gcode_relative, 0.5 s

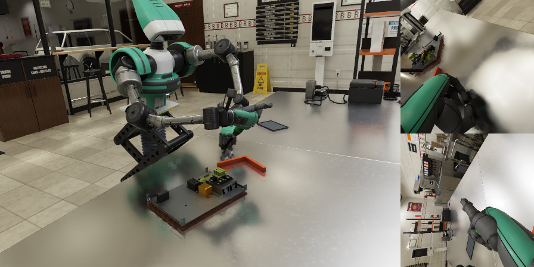R 646 -181 227, -18 96 20, 82 25 -51, 0, tips 65 95 80, 22 42 74, 5 40 73, -11 38 72, -29 45 75. L 492 -103 -2, 0 0 -100, 9 100 0, 4, tips 18 -33 106, 19 -61 107, 7 -43 74, -10 -40 66, -22 -39 59. Base. Camera 1034 -1159 484, -51 80 -32, 85 52 -6

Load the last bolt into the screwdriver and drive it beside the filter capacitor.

T2 G91 G1 X-0.1 Y0.5 Z-1.2 A0.0 B0.0 C0.0 S4.1
